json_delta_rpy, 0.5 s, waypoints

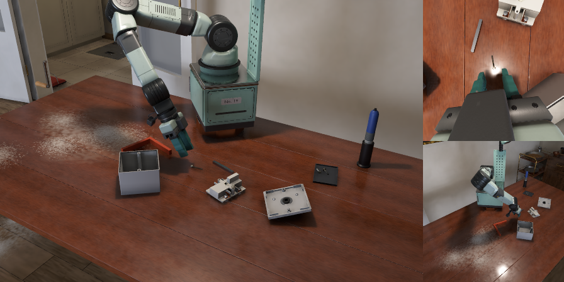R 192 261 68, -38 25 -89, 56 83 0, 38. Camera 419 1519 820, -21 -85 -49, -97 24 1

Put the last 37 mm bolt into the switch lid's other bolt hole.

{"arm": {"position": {"x": -13.3, "y": 8.6, "z": -46.0}, "rotation": {"roll": 15.7, "pitch": 21.8, "yaw": 3.0}, "grip": 0.18}}
